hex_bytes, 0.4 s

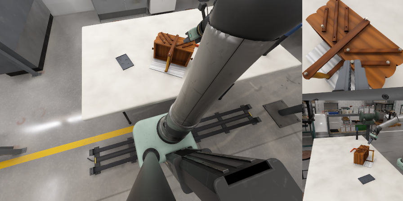R 209 402 568, -28 80 53, 88 -1 48, 6. Base. Camera 622, 0 91 40, 100 0 0

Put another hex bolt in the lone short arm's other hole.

6FB8B18B17848B889DFFF800800800
